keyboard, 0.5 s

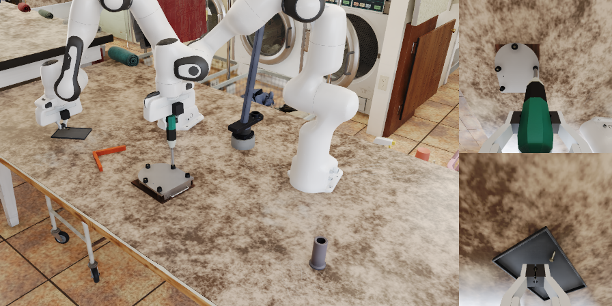R -712 889 1737, 1 100 0, 64 0 77, 2. L -193 694 1395, -1 100 1, 70 0 72, 33. Camera 924, 1 51 86, 100 -2 0

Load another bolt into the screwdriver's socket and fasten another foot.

R> z2 L> d1 f5 w1 x33
